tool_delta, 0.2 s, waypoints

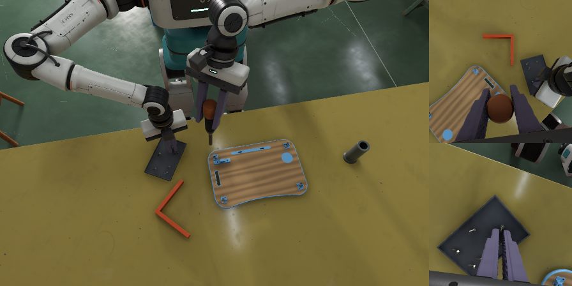R -144 848 393, 3 100 -6, 94 0 35, 7. L -15 591 352, -16 94 -32, -90 0 44, 35. Base. Camera 871, 0 90 44, 100 0 0

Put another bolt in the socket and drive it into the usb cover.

R500500505500500500501 L500501498500500499490 B500500500
